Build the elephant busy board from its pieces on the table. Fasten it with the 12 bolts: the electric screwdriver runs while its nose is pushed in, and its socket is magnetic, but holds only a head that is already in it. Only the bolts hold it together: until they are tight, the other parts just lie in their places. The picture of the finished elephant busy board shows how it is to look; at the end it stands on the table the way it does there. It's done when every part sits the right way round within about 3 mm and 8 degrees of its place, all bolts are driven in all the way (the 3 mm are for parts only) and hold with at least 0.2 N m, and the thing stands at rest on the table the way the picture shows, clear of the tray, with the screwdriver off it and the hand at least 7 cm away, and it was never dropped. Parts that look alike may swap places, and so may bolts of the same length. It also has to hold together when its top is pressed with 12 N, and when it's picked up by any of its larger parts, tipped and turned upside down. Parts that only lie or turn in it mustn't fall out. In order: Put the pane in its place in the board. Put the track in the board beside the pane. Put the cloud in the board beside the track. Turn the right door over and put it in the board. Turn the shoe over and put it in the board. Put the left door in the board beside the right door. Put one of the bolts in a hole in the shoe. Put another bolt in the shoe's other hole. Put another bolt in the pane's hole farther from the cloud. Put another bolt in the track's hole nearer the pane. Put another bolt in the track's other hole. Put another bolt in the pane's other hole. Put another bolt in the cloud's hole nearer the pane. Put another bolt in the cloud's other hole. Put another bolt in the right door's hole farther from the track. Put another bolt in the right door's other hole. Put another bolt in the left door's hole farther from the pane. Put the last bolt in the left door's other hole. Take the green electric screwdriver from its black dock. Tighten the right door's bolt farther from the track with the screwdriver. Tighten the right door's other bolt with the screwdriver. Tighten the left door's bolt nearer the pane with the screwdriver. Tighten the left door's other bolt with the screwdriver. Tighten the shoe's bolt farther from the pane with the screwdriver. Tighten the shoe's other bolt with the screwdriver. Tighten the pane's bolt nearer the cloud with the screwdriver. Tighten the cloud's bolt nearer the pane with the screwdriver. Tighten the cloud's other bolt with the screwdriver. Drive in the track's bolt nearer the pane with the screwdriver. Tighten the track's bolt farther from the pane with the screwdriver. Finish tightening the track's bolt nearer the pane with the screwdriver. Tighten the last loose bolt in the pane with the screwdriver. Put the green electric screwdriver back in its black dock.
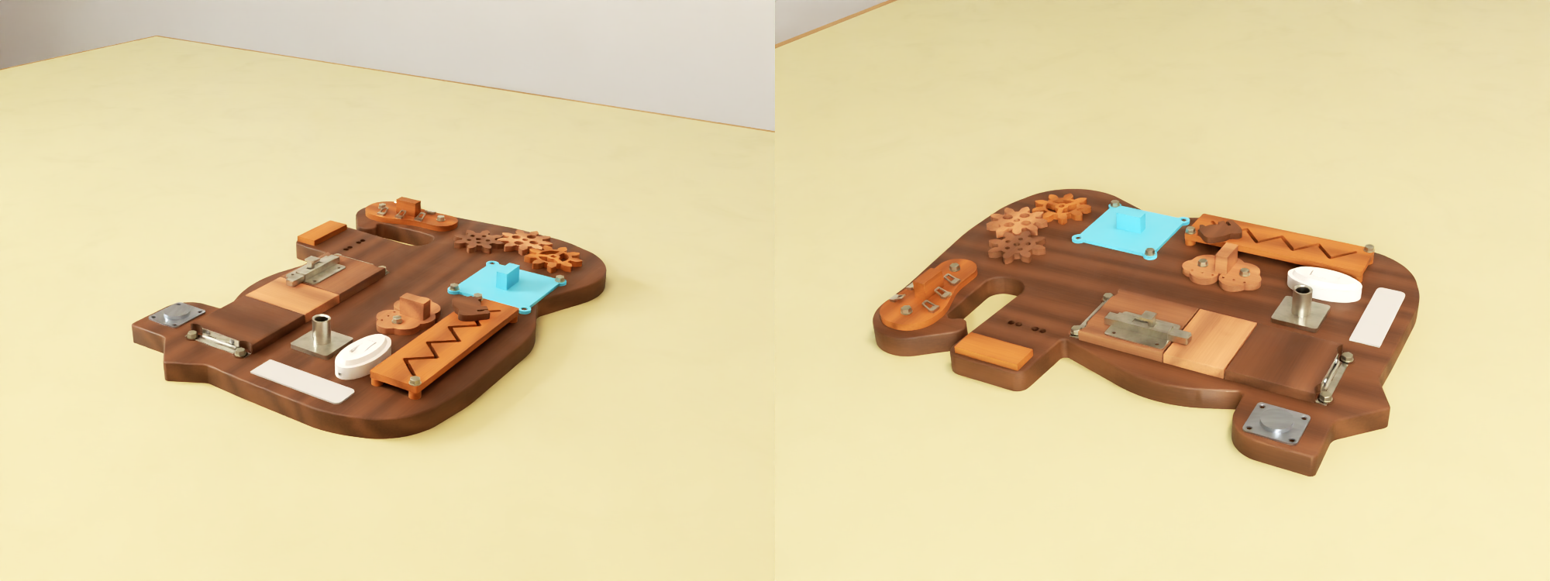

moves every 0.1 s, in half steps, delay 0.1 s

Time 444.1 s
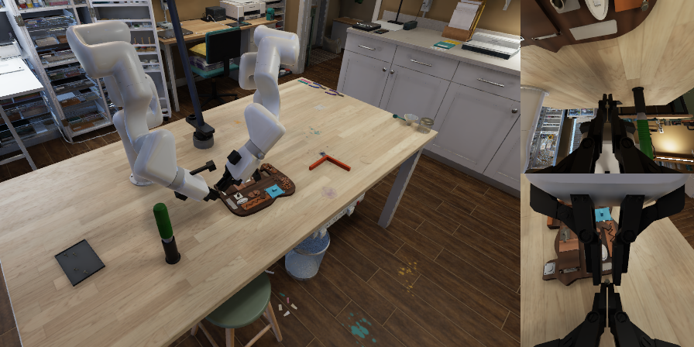C539 R459680443564571530542500409002e381564490 L465672446435570470542501409011e506582558

L496502499
R502500501
hold
hold
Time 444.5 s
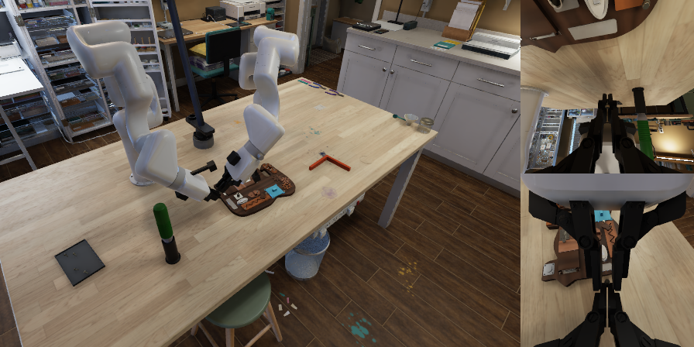C539 R460680444564571530542500409002e381564490 L465673446435570470542500409011e506582557

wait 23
L498504499
L494508498
L491510498
L494506498
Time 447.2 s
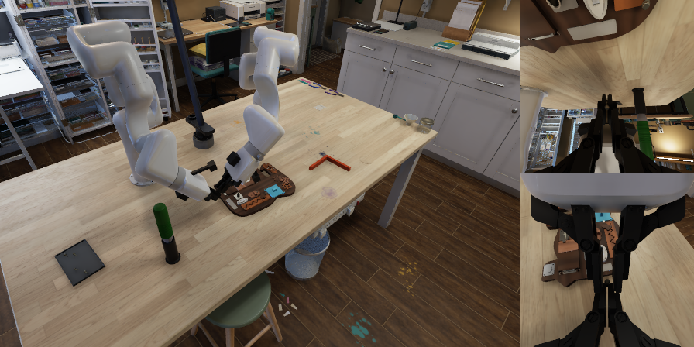C539 R460680444564571530542500409002e381564490 L464674446435570471542501409011e505582557

L497504498
L500504497
L497502498
L498502499
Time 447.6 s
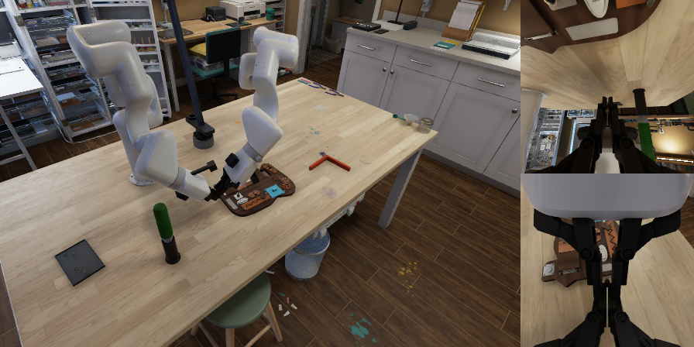C539 R460680444564571530542500409002e381564490 L464675446435570471542501409011e505583556

hold
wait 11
L500500500500500500489
hold
hold
